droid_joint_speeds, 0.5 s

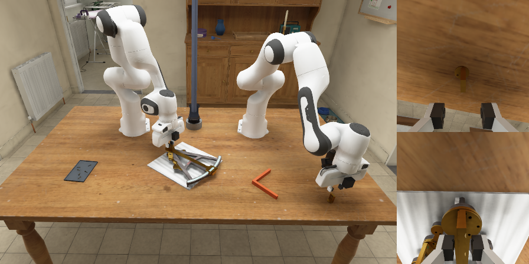R joints -11 7 49 165 -28 11 12, 298 -117 72, 0 1 -100, -80 60 0, 18. L joints -5 32 -18 116 17 34 -200, 609 596 80, 0 0 -100, -26 97 0, 38. Camera 1387 28 822, -85 0 -53, -1 100 1

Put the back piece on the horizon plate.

[-0.25, -0.36, 0.63, 0.04, 1.39, 0.14, -0.98, 0.78, 0.00, 0.00, 0.00, 0.00, 0.00, 0.00, 0.00, 0.53]
